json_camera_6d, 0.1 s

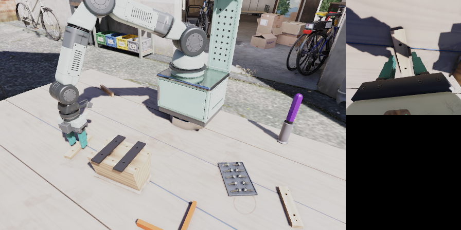R -379 109 880, -1 84 54, 95 17 -25, 44. Camera 596, 2 -85 -53
{"arm": {"position": [-0.379, 0.109, 0.880], "rotation": [0.302, -0.511, 0.805, 0.953, 0.175, -0.246], "gripper": 0.044}}

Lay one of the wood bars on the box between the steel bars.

{"arm": {"position": [-0.380, 0.113, 0.883], "rotation": [0.302, -0.510, 0.805, 0.953, 0.176, -0.246], "gripper": 0.045}}
